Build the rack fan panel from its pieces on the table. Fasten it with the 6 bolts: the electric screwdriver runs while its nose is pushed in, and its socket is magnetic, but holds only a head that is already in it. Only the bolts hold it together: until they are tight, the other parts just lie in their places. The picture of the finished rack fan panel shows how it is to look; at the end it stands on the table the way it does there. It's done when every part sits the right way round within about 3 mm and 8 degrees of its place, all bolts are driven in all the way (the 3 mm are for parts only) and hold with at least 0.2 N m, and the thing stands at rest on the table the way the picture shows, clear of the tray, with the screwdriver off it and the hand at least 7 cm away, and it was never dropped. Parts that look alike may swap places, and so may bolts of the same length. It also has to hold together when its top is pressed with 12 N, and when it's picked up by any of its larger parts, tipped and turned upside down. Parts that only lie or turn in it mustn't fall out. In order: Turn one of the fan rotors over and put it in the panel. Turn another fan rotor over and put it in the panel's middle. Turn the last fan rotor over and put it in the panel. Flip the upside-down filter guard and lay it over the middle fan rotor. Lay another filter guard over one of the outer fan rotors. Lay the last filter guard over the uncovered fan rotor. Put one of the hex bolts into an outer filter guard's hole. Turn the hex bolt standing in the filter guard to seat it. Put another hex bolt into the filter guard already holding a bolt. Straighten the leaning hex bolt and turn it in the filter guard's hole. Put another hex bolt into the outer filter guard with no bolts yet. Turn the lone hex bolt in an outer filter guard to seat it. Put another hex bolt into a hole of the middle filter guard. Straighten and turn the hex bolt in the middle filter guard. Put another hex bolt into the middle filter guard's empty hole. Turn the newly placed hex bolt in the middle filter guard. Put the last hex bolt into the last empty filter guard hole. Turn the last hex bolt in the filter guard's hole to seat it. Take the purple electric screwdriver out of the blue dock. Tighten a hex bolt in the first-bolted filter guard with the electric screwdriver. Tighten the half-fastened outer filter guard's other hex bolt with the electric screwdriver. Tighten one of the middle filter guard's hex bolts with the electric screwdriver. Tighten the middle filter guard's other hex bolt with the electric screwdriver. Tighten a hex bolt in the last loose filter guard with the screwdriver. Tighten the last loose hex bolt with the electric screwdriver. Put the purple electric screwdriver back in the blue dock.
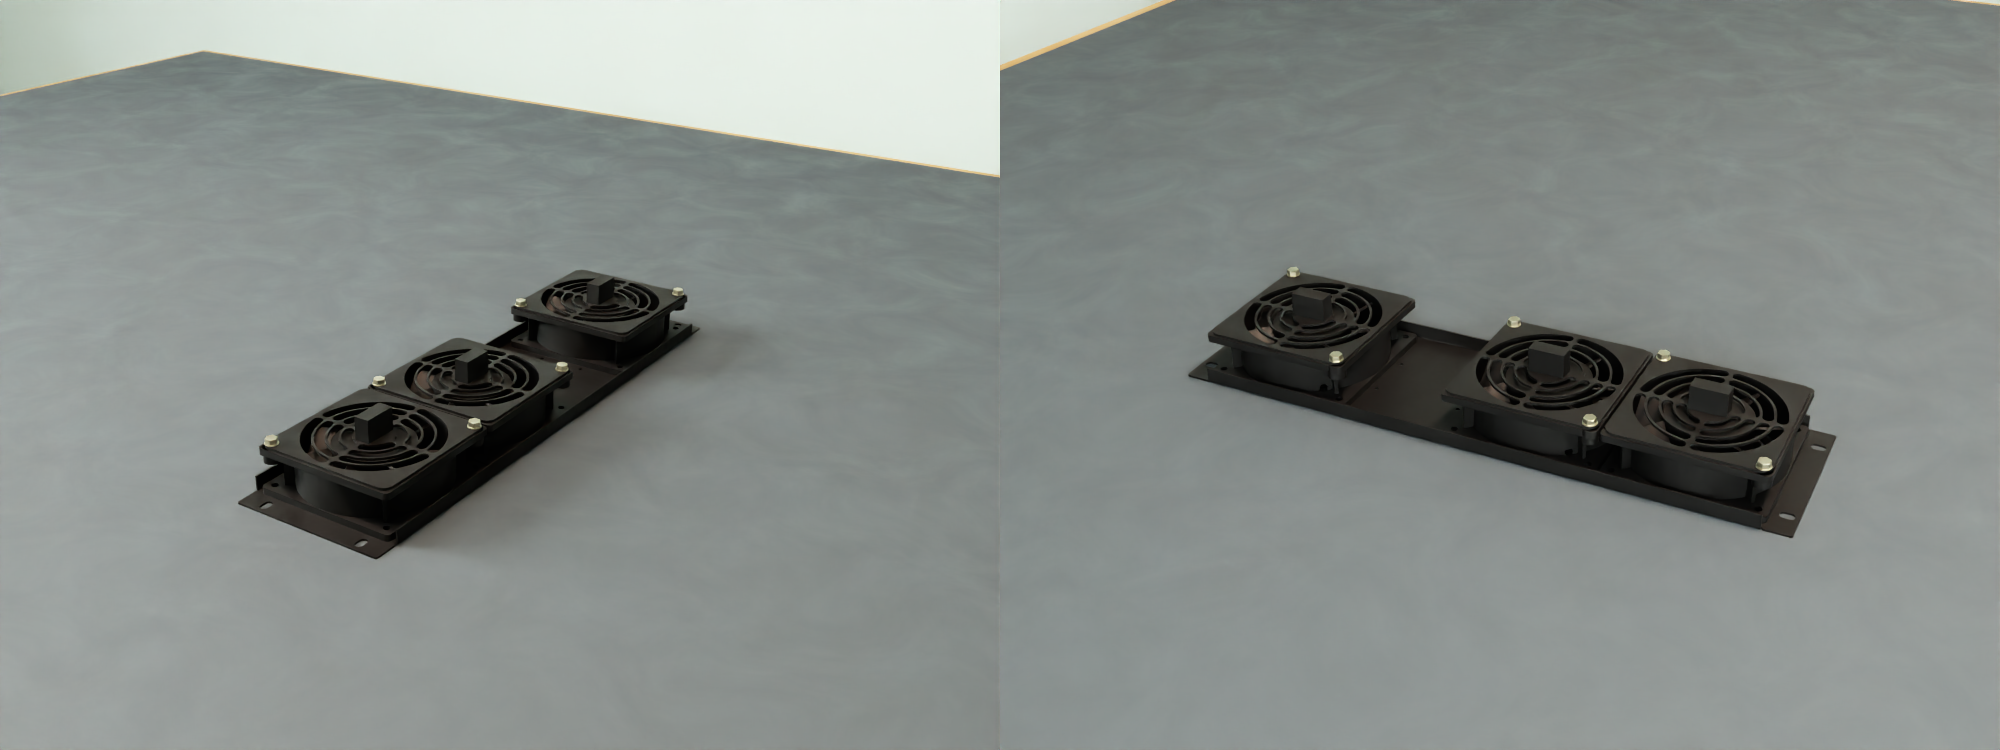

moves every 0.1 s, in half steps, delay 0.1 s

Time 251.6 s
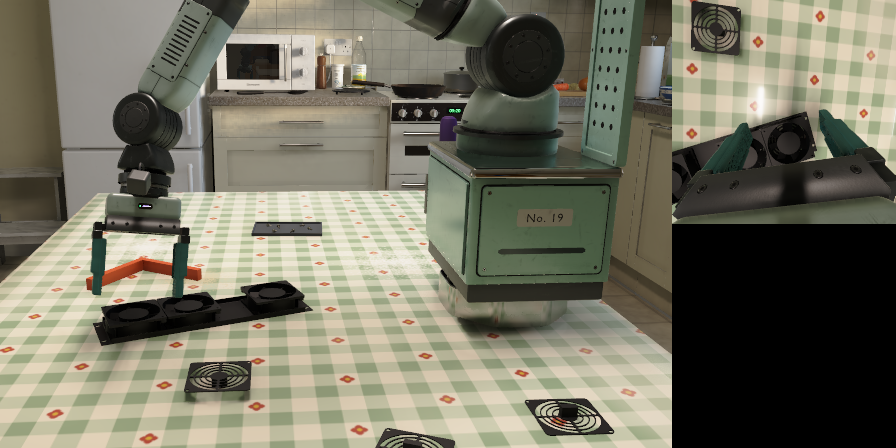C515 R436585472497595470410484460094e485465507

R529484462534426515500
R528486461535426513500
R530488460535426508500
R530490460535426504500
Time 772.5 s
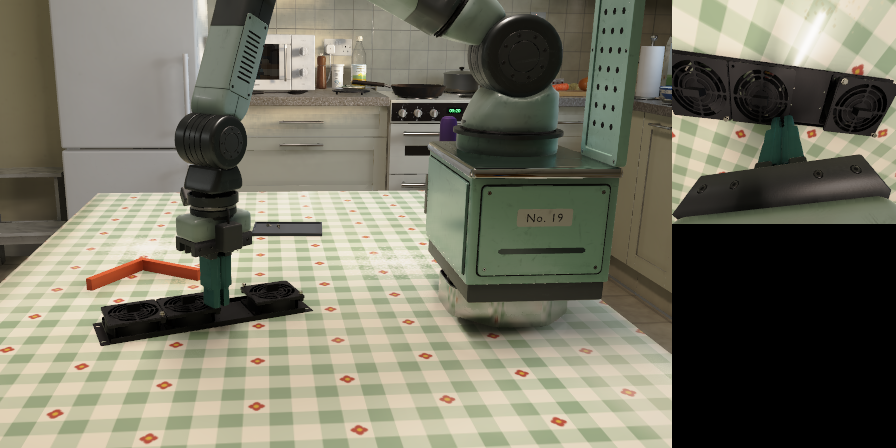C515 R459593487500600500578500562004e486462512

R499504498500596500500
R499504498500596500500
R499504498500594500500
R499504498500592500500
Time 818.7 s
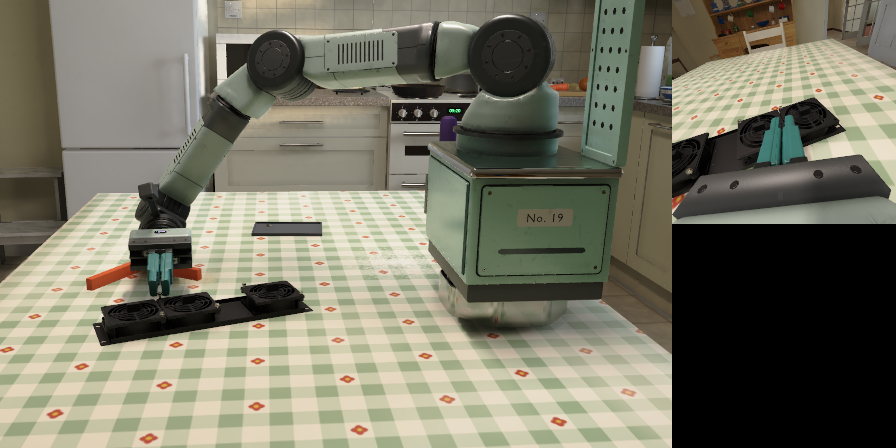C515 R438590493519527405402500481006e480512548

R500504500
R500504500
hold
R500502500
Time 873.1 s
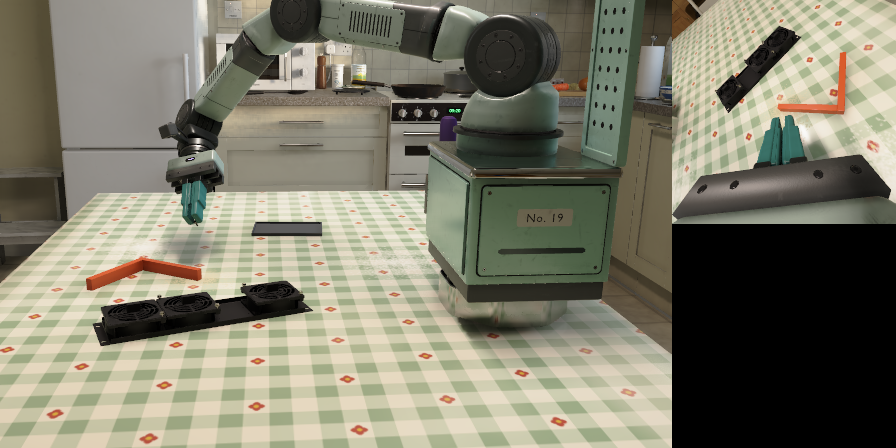C515 R438579550507563423404524511006e488491564

R469502395478490510500
R470504397479492512500
R471506394479494512500
R474510402481494511500
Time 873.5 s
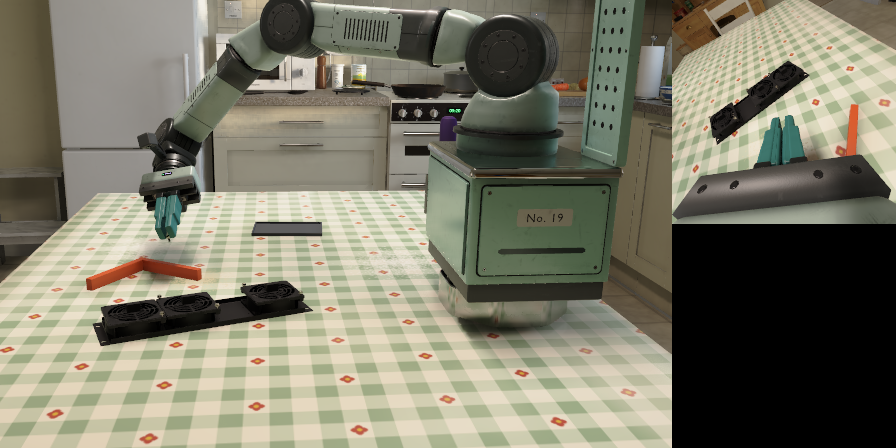C515 R430580525508549413401516500006e483499556

R472510403483494510500
R474510402483496510500
R474510402484496512500
R476514405484496512500
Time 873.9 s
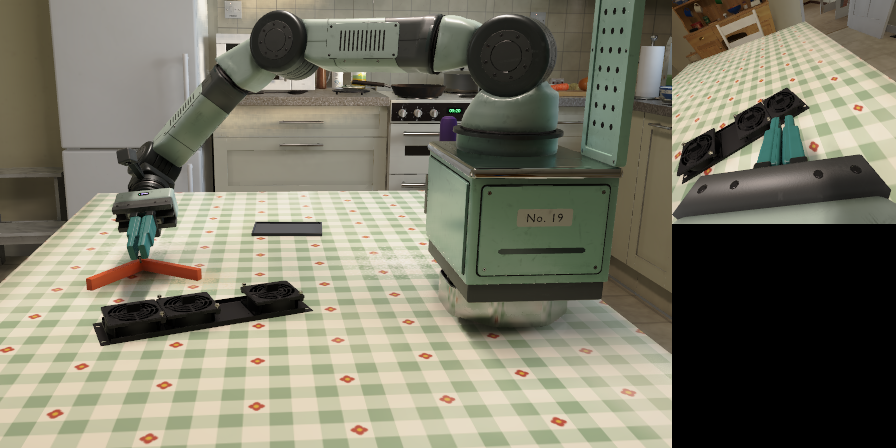C515 R425582507509539408401509494006e481505550

R477516412485496509500
R482518429487498506500
R487518449491500504500
R492516473495500504500
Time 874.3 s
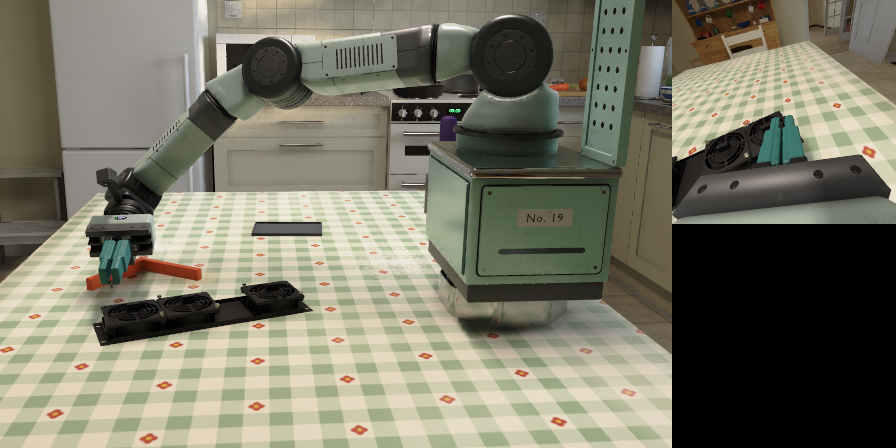C515 R421585488509529405400502491006e478516541

R498512486
R498506496
hold
hold
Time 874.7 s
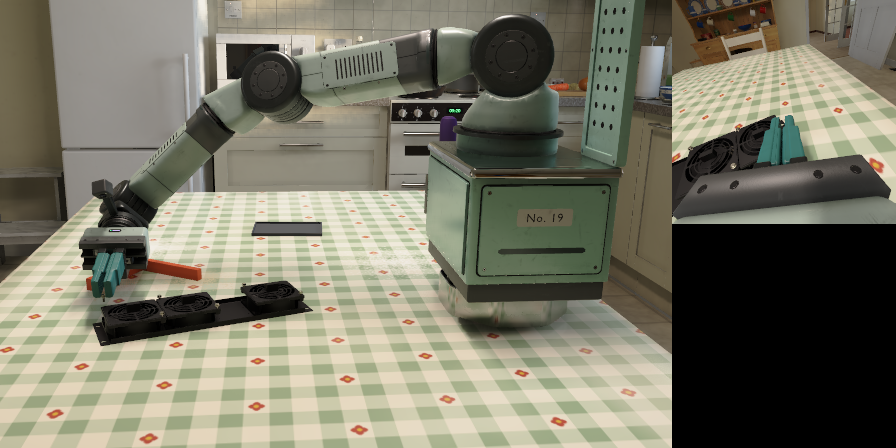C515 R420587484509527404400500491006e478521539

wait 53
R503502501
R503506501
R501508502
R501508502
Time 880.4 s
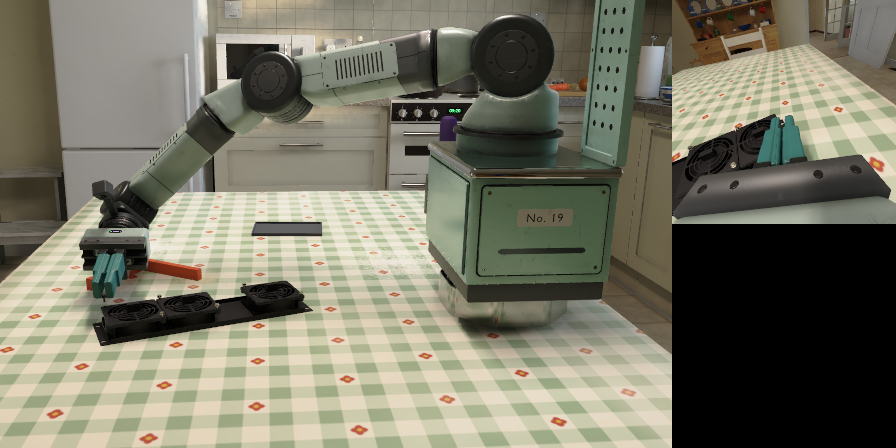C515 R420588484509527404400500491006e478521539

R502506499
R500506500
R500506500
R500506500
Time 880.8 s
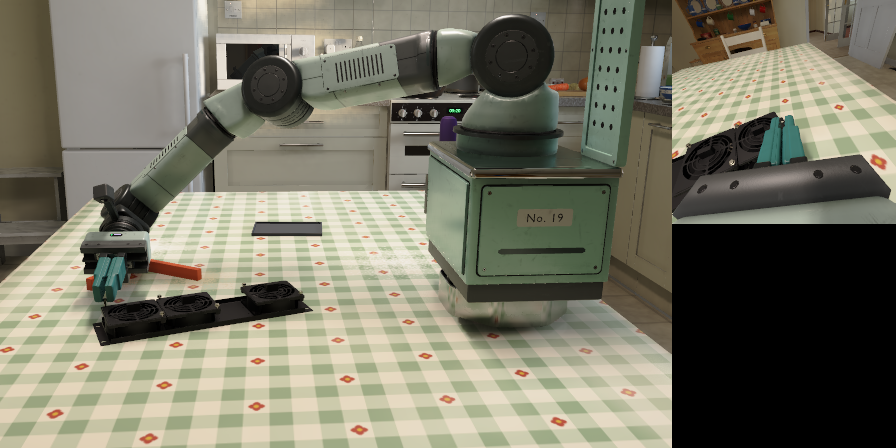C515 R420590484509527404400500491006e479523539

R500504500
R500504500
R500504500
hold
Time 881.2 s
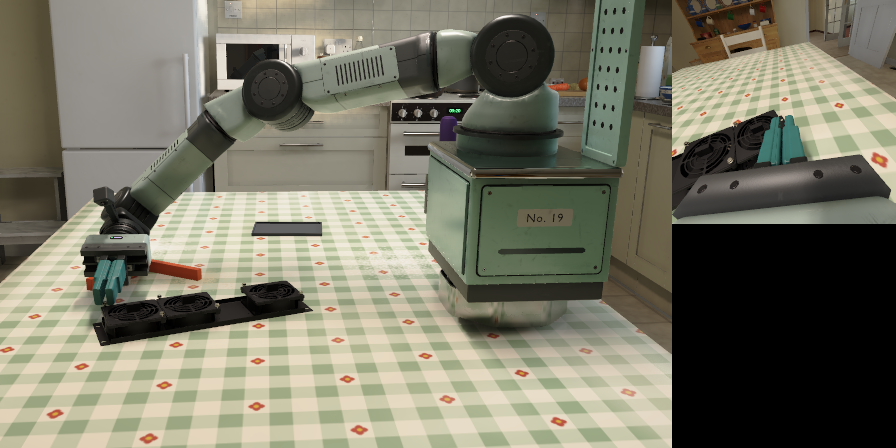C515 R420590484509527404400500491006e479524539

hold
hold
hold
hold
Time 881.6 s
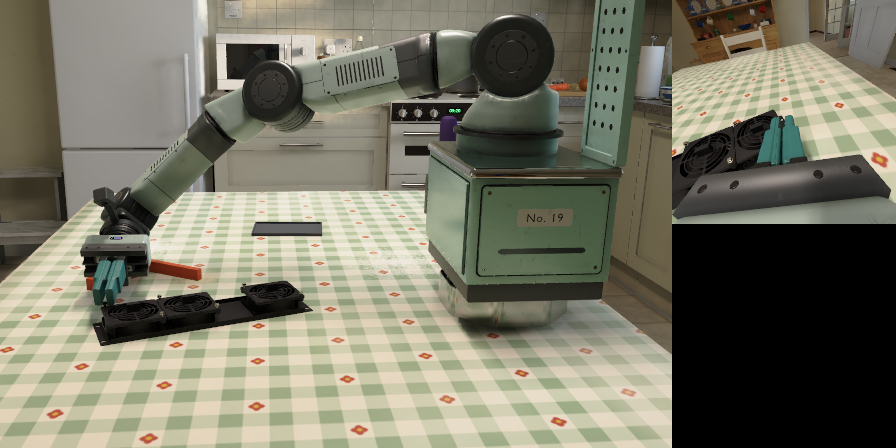C515 R420590484509527404400500491006e479524538

hold
hold
R498502501
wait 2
R501502497
hold
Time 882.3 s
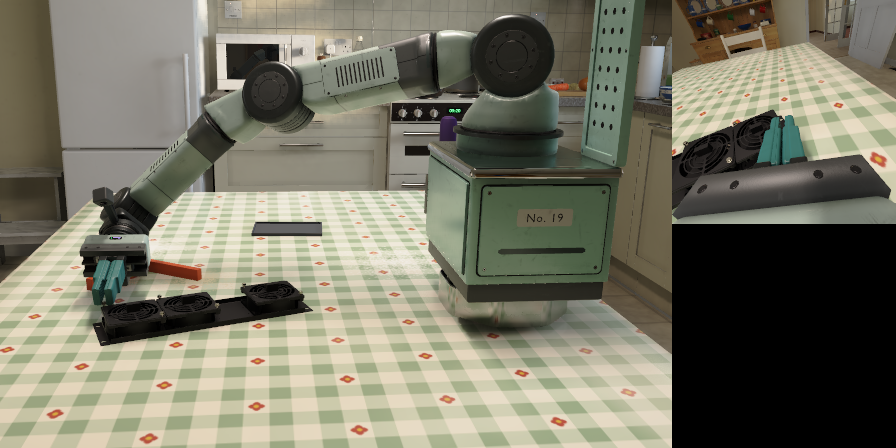C515 R420590485509527404400500491006e479525538

hold
R503502501
hold
R502502504
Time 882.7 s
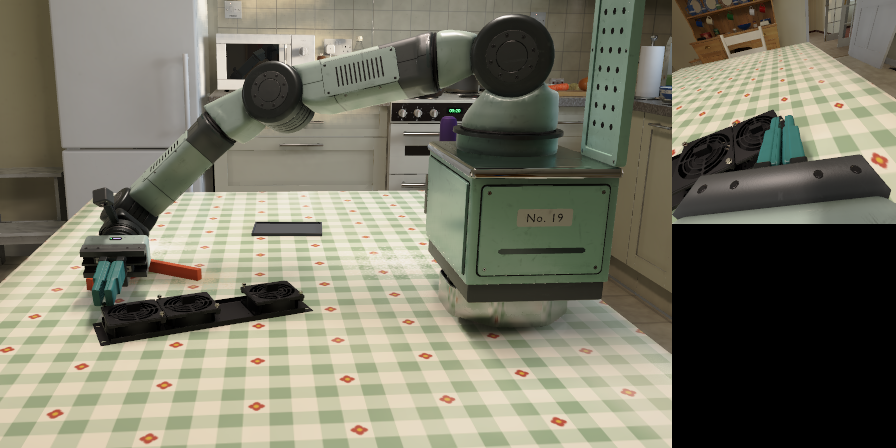C515 R420591484509527404400499491006e479524538

hold
hold
R499502503
R501502502
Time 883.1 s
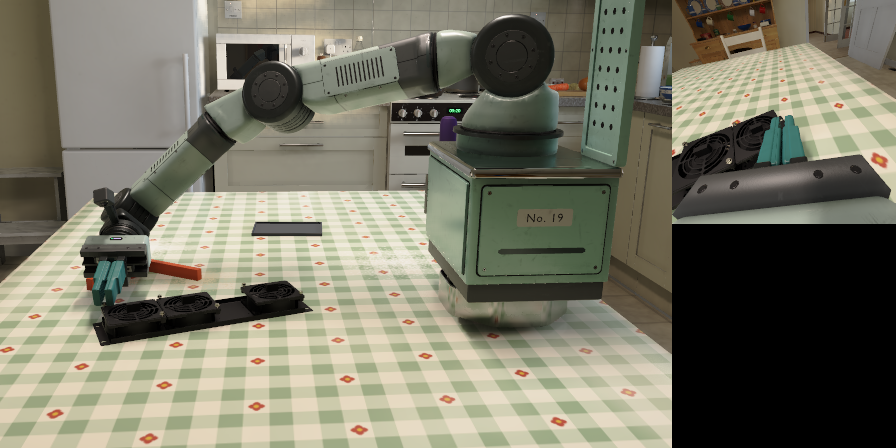C515 R420590484509527404400499491006e479525538

hold
hold
hold
hold
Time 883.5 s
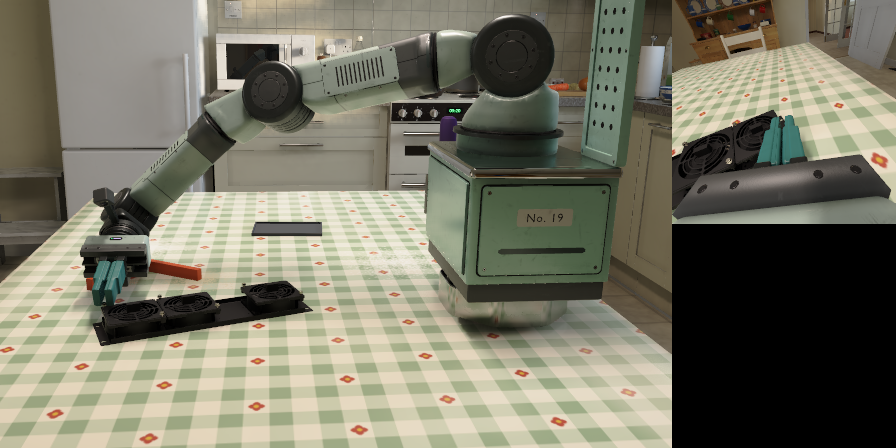C515 R420591484509527404400499491006e479524538

hold
Re502504510
hold
hold
R501500502
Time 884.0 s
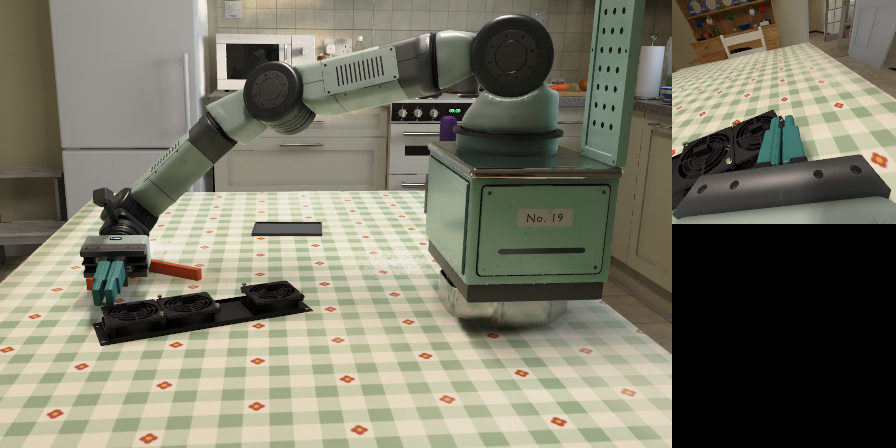C515 R420591484509527404400500491006e479525540

hold
R501500502500500500515
R500500500500500500505
hold
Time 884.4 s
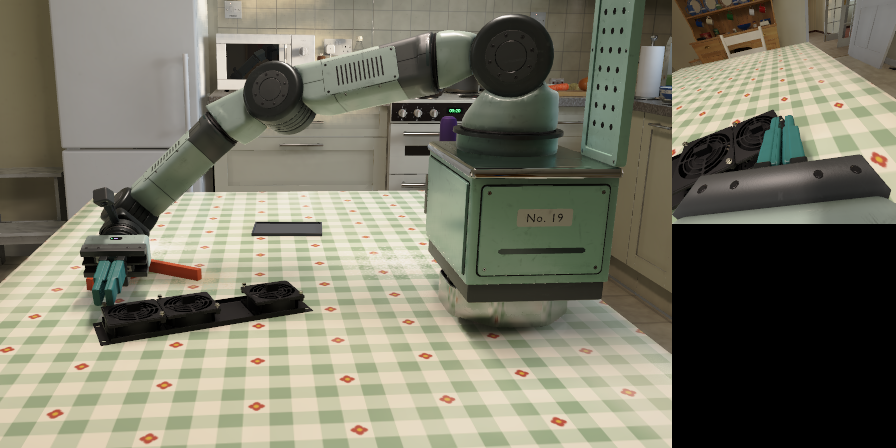C515 R420591484509527404400500491006e479525540

hold
hold
R502496499
R502492499
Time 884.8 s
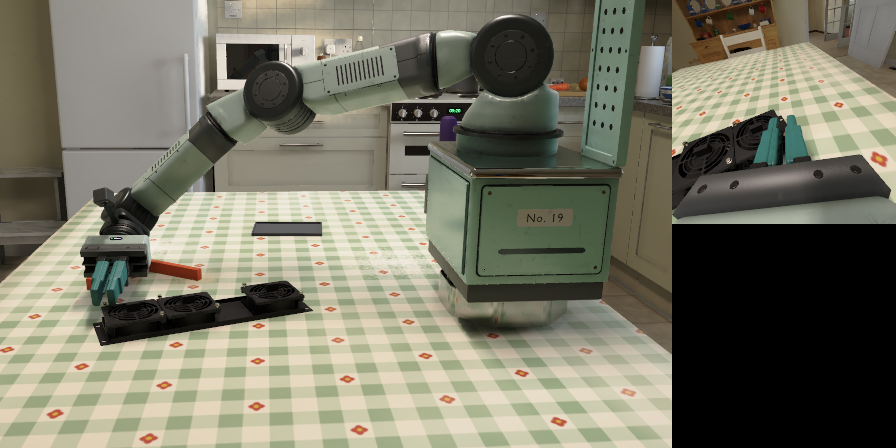C515 R420591484509527404400500491011e479524540

R500488500
R498486501500500500515
R498488501
R500492500
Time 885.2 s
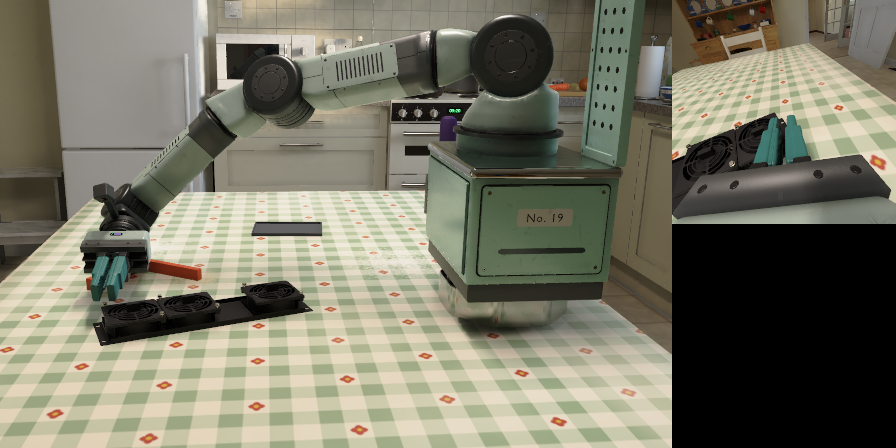C515 R420588484509527404400500491016e479521541

hold
R500498500
hold
hold
hold
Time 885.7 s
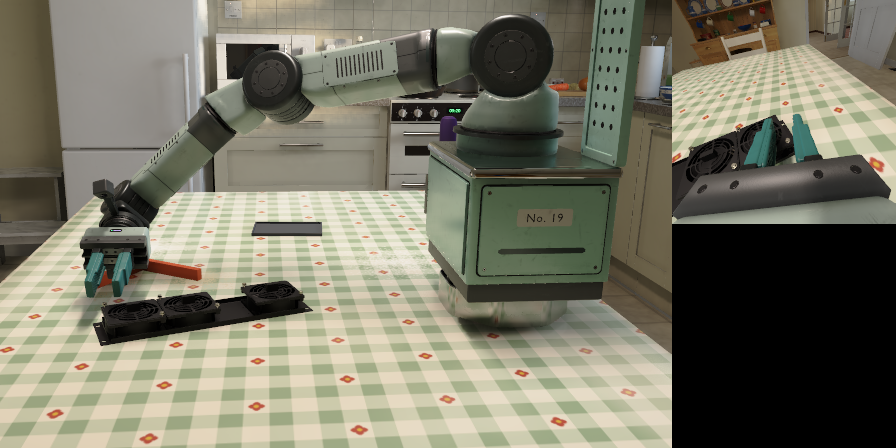C515 R420587484509527404400500491026e479521541

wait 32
R500500500502498504503
R500500500506494513500
R500498500514490526500
R501498502525480548495
R501498502534470564500
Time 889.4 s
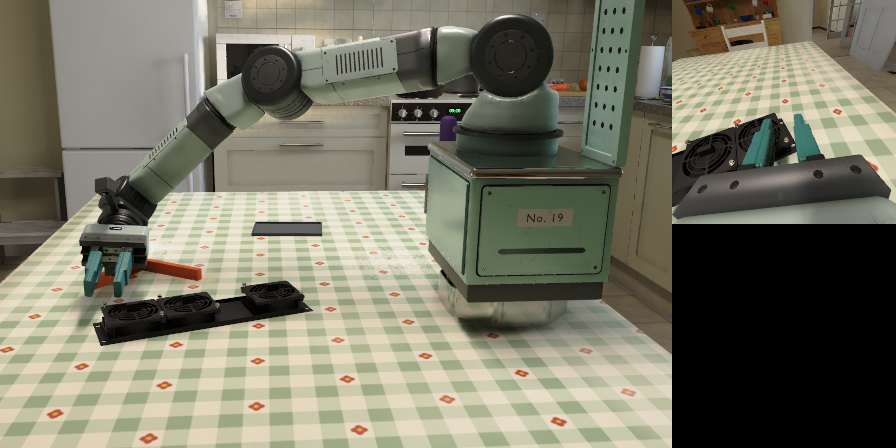C515 R420587484510533406401491487029e478517541

R501500502537464566500
R499498503540458567500
R499500503541452565500
R499500503542446562500
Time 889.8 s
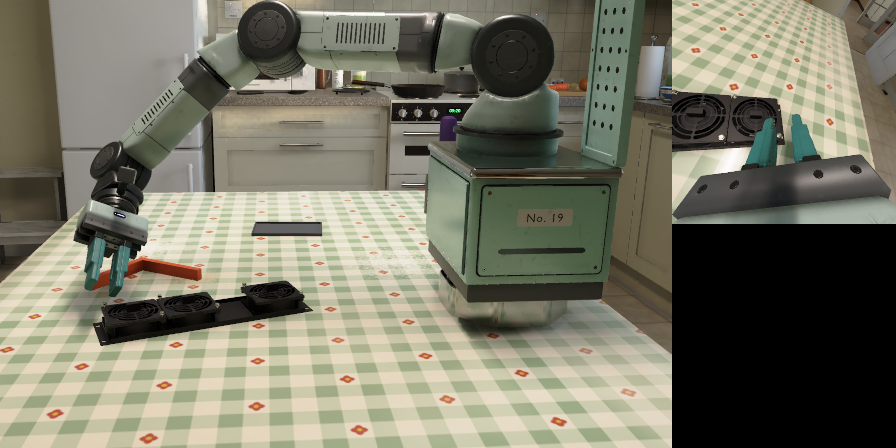C515 R420587485509560421422455456024e477500538

R501504502541440556500
R501504502541436551500
R499504503543430546500
R499506503545428541500
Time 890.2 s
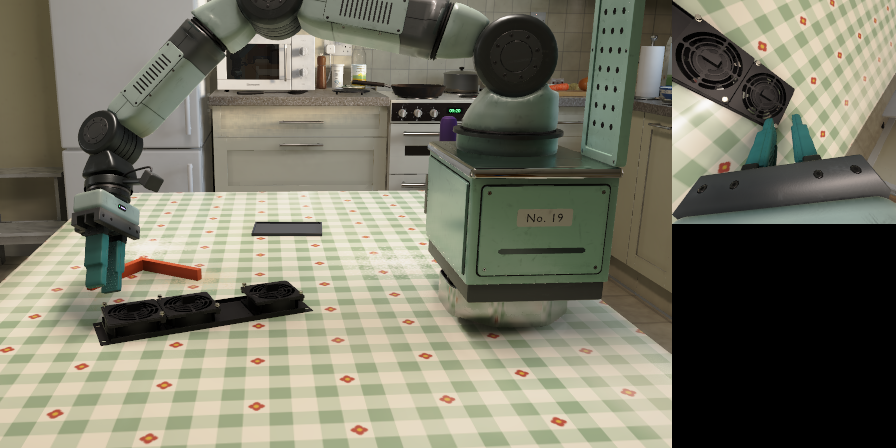C515 R420588485506586450479452415024e478483525

R500508500545424534500
R501508502543422526500
R499508503540422519500
R499508503534418515500
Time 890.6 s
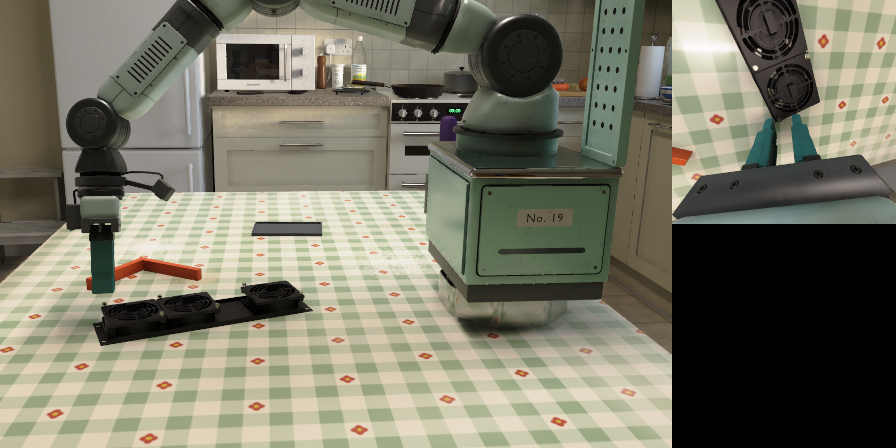C515 R420589486503598482539483410024e479479509

R500506500524408513500
R498502501513400509500
R500502500506396504500
R501502502504396500500
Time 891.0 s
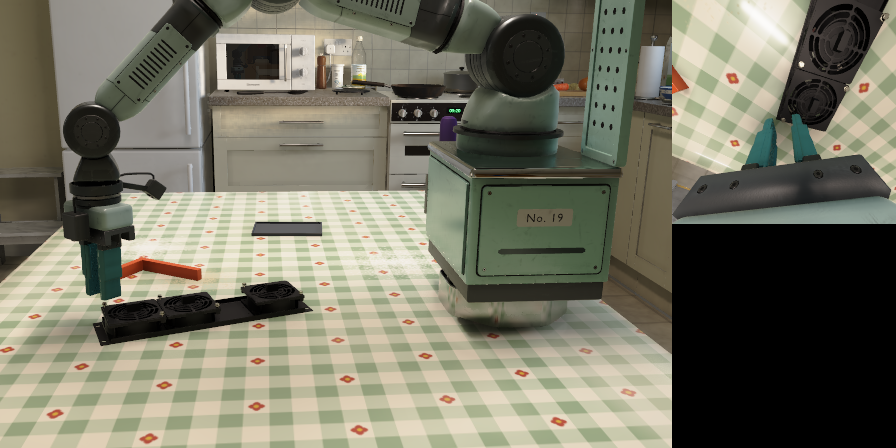C515 R419590486499600499590500456024e479479507

R500500500502396499500
R502500499500394500500
R501500502498392501500
R500500500500394500500
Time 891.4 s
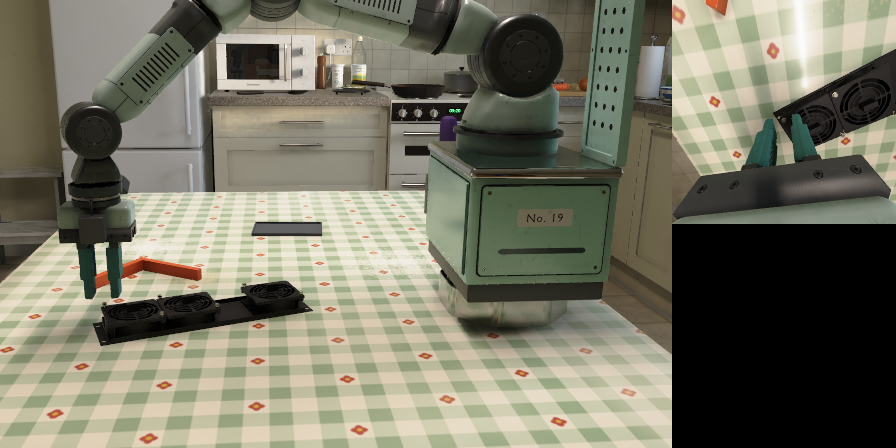C515 R420590486500600500597500522024e478481511

R500500500500394500500
R500500500500394500500
R500500500500396500500
R499500498500398500500
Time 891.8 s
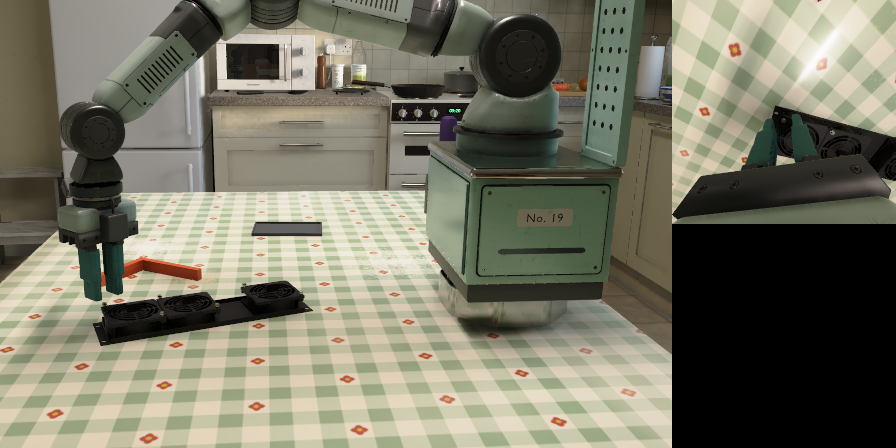C515 R420590486500600500545500589024e477484518

R500502500500400500500
R500502500500410500500
R500500500500432500500
R500500500500458500500
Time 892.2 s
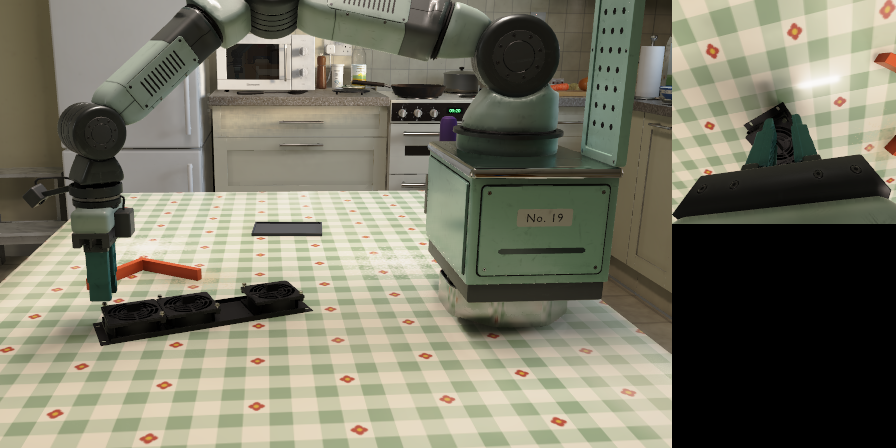C515 R420590486500600500477500597024e477486522

R501500502500482500500
hold
hold
hold
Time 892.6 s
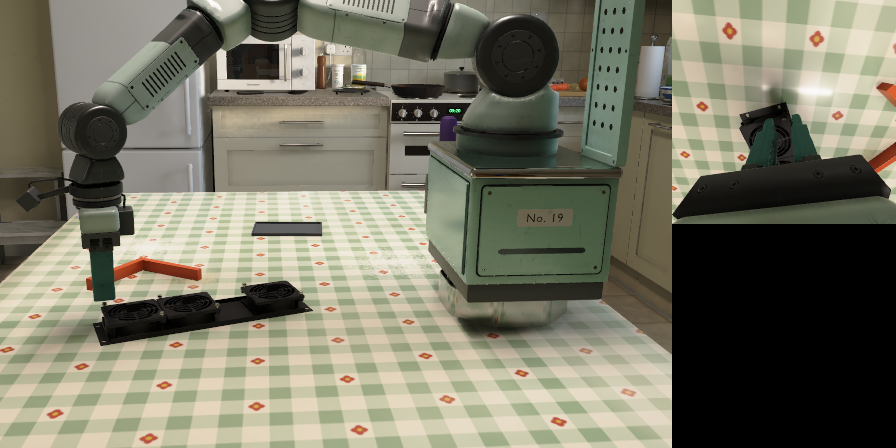C515 R420590486500600500466500594024e477486523

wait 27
R500500500500498500488
R500502500
R500506500
R498508501
R498508501
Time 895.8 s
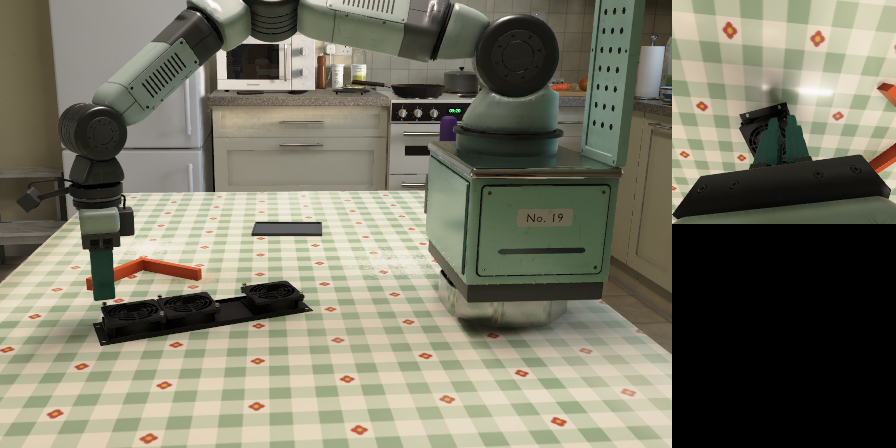C515 R420591486500600500465500594012e477487523

R498508501
R500508500
R500508500
R500506500500500500488
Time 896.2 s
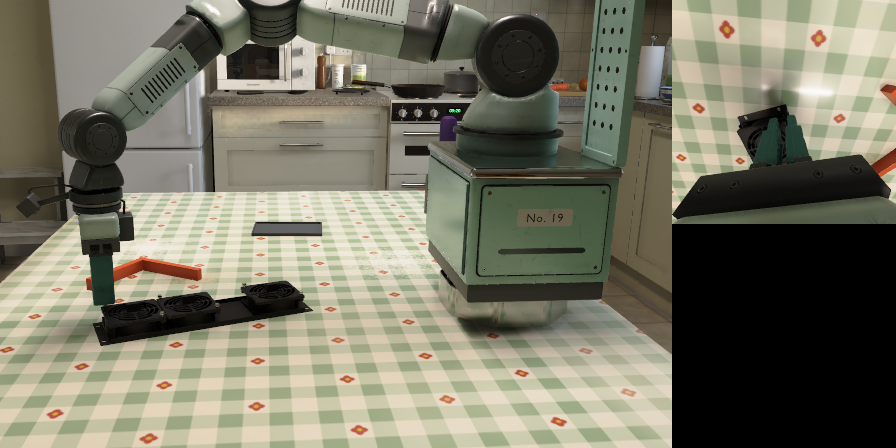C515 R420593486500600500465500594012e476488523

hold
hold
hold
hold
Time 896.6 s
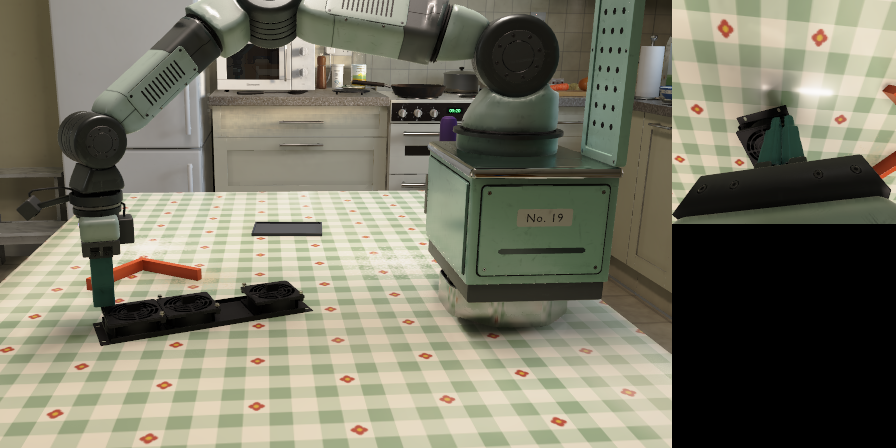C515 R420593486500600500465500594005e476489523

hold
hold
hold
hold
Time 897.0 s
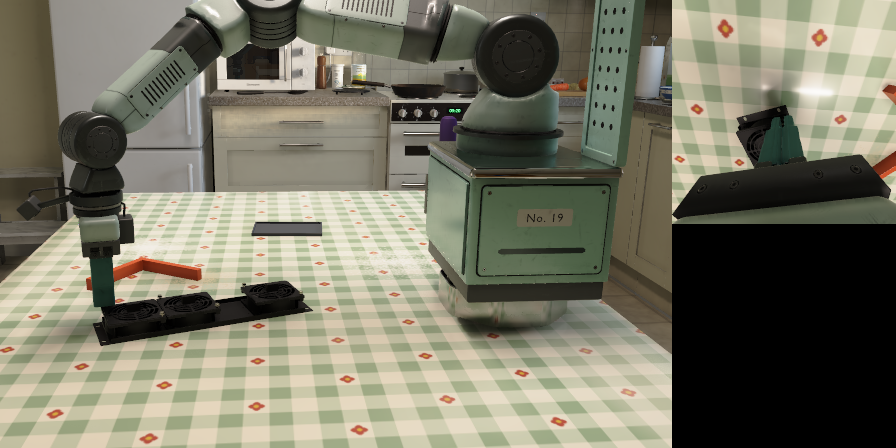C515 R420593486500600500465500594004e476489523

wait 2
Re501496493
hold
R500500500500506500500
R500502500500520500500
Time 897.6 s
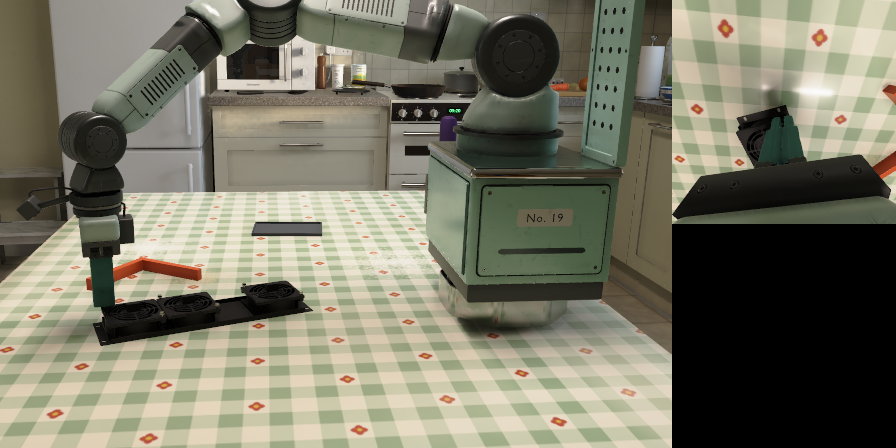C515 R420593486500600500465500594004e476488522

R500504500500540500500
R500504500500566500500
R500504500500586500500
R500504500500594500500
